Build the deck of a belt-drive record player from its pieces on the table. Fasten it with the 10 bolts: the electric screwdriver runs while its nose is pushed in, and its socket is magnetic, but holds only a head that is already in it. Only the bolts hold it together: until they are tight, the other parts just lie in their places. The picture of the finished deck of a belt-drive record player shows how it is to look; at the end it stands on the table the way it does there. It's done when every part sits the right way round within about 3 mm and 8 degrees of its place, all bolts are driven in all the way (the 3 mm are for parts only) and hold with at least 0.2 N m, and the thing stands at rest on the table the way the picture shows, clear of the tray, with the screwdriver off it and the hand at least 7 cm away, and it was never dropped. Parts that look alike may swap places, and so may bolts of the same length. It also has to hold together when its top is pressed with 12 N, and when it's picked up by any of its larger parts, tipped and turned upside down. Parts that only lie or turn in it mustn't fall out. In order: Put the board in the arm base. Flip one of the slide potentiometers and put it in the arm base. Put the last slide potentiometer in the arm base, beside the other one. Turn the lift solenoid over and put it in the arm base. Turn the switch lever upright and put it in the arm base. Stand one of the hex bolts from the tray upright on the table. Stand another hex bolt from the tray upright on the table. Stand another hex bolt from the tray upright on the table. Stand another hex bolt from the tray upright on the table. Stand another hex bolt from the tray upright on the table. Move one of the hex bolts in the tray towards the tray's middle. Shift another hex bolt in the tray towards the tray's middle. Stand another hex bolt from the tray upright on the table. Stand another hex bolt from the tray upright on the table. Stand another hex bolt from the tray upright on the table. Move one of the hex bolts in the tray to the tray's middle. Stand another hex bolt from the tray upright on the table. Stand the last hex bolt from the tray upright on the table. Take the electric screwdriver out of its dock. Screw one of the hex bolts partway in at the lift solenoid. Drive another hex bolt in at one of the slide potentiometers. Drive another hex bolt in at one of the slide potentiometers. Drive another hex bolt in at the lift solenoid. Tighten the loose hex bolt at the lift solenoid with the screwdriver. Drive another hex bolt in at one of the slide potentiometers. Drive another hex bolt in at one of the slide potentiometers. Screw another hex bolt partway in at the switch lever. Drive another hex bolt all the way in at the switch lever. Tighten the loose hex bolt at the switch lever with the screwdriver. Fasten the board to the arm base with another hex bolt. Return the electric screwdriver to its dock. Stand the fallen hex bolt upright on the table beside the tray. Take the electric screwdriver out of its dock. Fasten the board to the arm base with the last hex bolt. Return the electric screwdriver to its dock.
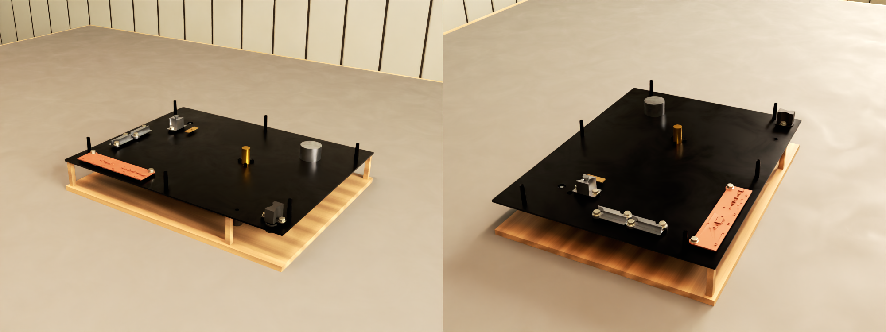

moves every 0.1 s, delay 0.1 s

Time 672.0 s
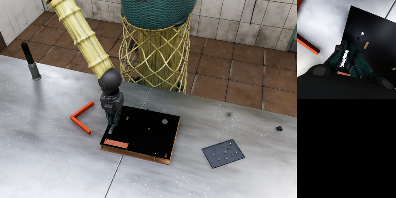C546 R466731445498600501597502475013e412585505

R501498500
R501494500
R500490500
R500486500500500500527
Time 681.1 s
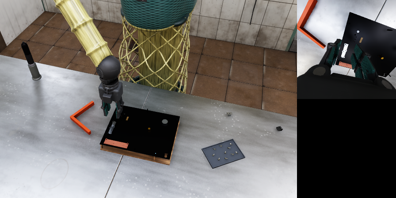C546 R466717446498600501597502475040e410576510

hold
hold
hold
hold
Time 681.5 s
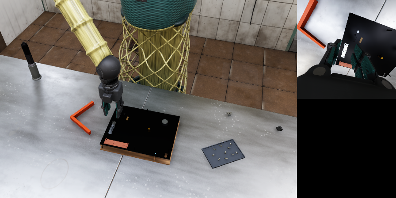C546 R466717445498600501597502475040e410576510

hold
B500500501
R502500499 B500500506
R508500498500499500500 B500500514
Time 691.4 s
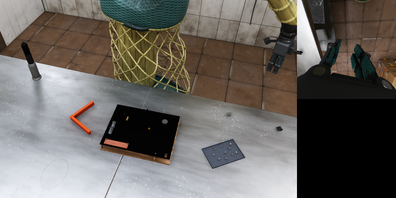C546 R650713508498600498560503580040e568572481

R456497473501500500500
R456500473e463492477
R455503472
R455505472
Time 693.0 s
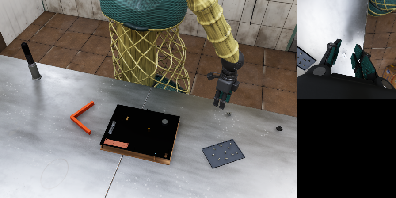C546 R584729467500600500560500580040e520570455

hold
hold
hold
hold
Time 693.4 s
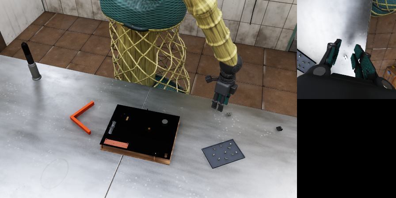C546 R583731467500600500560500580040e520571454

hold
hold
hold
hold
hold
hold
R500500500
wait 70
R501500500500502500500
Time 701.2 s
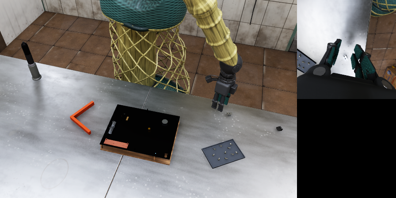C546 R583731467500600500560500580040e521571454

R501500500499505499500
R501500499498509498500
R501499499497513498500
R501500499496516497500
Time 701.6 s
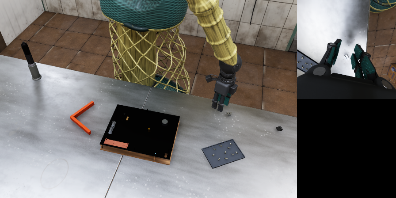C546 R583731466502600498567500574040e523570455

R502500499496517496500e519488514
R502500499497518496500
R501499498498518495500
R501500498498517495500
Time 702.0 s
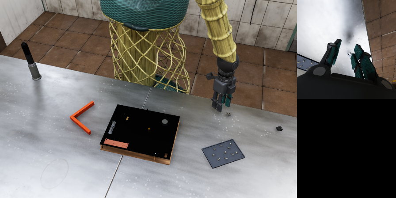C546 R584732466506600492584499554040e530565461

R501500498499518495500
R502500498499518495500e489505491
R502500498500518495500
R502500498501518495500
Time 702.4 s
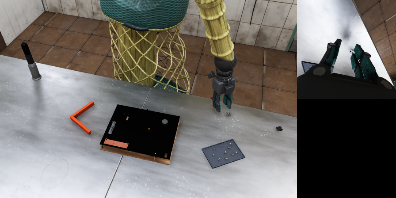C546 R585731465511599488595493530040e530565461

R503499499501518495500
R502499500501517495500
R502500499502517495500
R502501499503518495500e476516485
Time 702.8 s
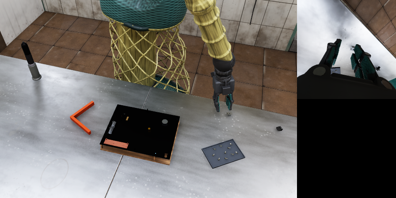C546 R586731464515598487599485504040e522569455

R502501499504518495500
R502501499504517496500
R503499499504517496500
R502500500504518497500
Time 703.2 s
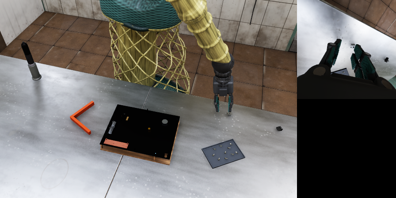C546 R587732464518598488595480477040e513575450

R501500499505518497500
R501500499505517497500e486511493
R502500499505517498500
R502500499505518499500
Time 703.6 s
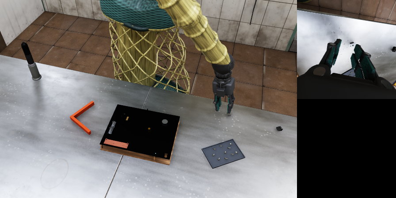C546 R587732463519598490585478452040e507579447

R503500499506518499500
R502500499506517500500e493507496
R501500499505517501500
R501500499505517502500
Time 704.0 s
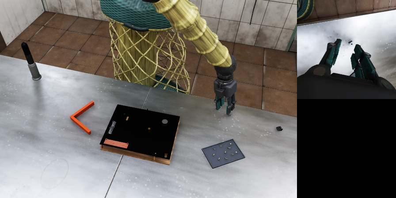C546 R588732463517598493569483430040e505582445

R502500499505518502500
R503499499505518502500e500505498
R502500499504518503500
R501500498504517503500
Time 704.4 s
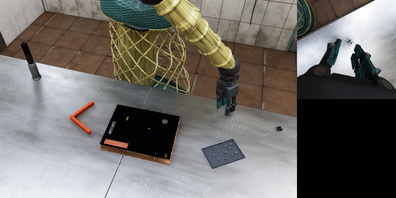C546 R589732462513599497548491413040e505584445

R501500499503517504500
R501500500503517505500e507502500
R502500500503517505500
R501500499502515504500
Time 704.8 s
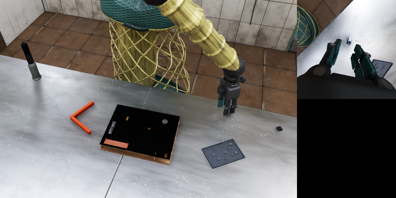C546 R589732461506600499524498403040e507584445

R501500499501512504500
R501499500500509503500
R501500500500506502500
R500500501500503501500e500502499
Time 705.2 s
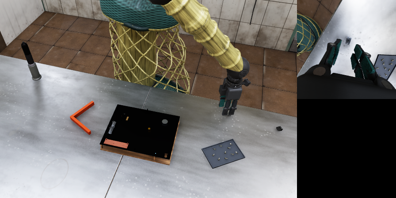C546 R590732461501600500508500400040e511584446

hold
R500500500500501500500
hold
hold
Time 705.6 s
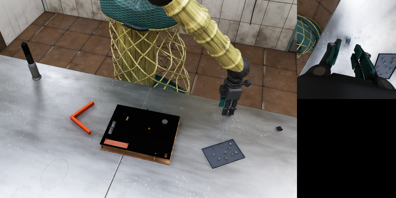C546 R590732461501600500505500400040e511585445

R500499501
hold
hold
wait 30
R500502500500499500483
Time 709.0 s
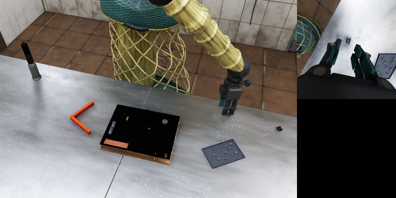C546 R590732461500600500505500400040e511584445

R500507500
R500511500500499500500
R501512500500499500500
R501511501500499500500
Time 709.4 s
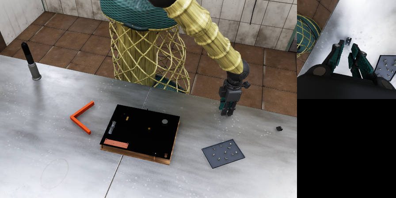C546 R590736461500600500507500400023e512586445

R500508500
R500505500
R500504500
R500503501
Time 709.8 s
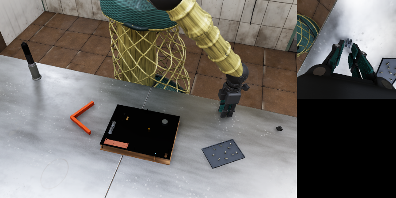C546 R590739461500600500507500400023e515588445

hold
hold
R500500500500500500477
hold
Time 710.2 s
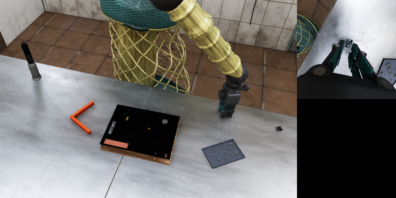C546 R590740461500600500507500400022e515588445

hold
hold
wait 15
R500499501
R500496501
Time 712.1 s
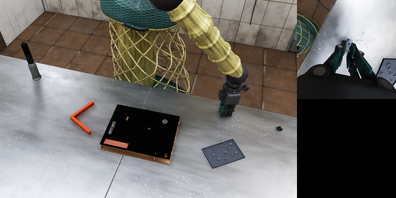C546 R590740461500600500507500400013e515588445

R500494500500500501500
R499493500499500505500e503498502
R497494500499500509500
R496495500499500513500
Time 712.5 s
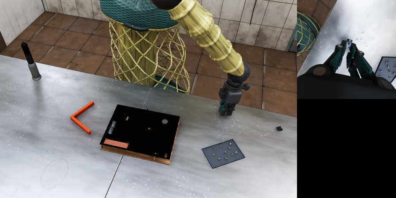C546 R589737461496600499507500400013e515588445

R495496500499500515500
R495497501499500517500
R494497501498500518500
R494498500498500518500
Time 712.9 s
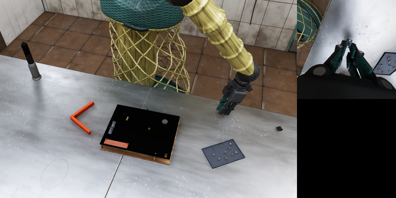C546 R587736461474597498507500400013e525587448

R495499500499500518500
R495499500499500518500e533510510
R494499500498500518500
R494499500498500518500
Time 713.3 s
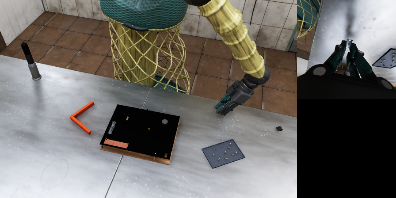C546 R584735461450587497507501400013e539589453

R494500500498500518500
R494500500498500518500e529517512
R494500500499499518500
R494501500499499517500
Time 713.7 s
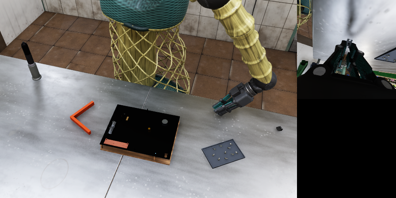C546 R582735461429570495507500400013e552595458

R496501500498500515500
R497502500498500512500
R497502500499500509500
R497503500500500507500
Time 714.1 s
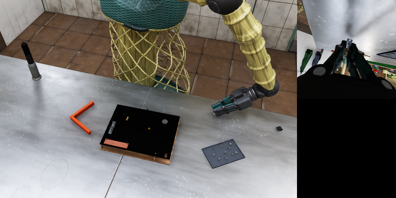C546 R580736460416555494507500400013e563602463

R499503501500500504500
hold
hold
hold
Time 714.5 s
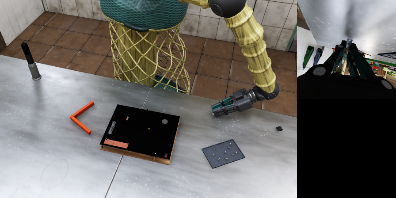C546 R579737461414550494507500400013e566605464

hold
R500500500
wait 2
R500500500
R500501500
R500501500500500501500
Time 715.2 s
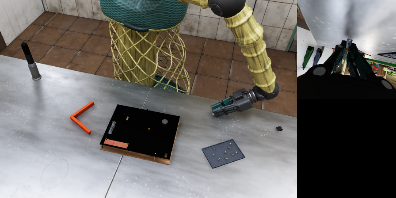C546 R579737460414551494507500400013e566605464

R500502500
R500502500
R500502500
R500502500
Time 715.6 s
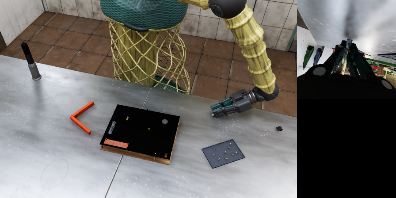C546 R579738460413550494507500400013e566606464

R500500500
hold
hold
hold
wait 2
